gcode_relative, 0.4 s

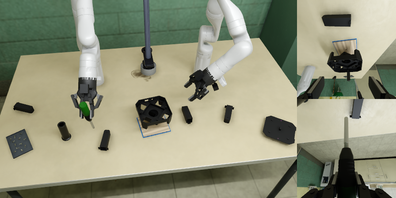R 551 -323 273, 71 -12 -69, 16 99 0, 31. L 438 145 226, 0 -67 -74, 100 0 0, 85. Camera 1292 -143 1121, -68 7 -73, 12 99 -1

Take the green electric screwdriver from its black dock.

T1 G91 G1 X-3.4 Y9.2 Z-4.5 A-0.1 B0.9 C4.4 S21.0
T2 G91 G1 X0.0 Y0.0 Z0.0 A0.0 B0.0 C0.0 S85.4
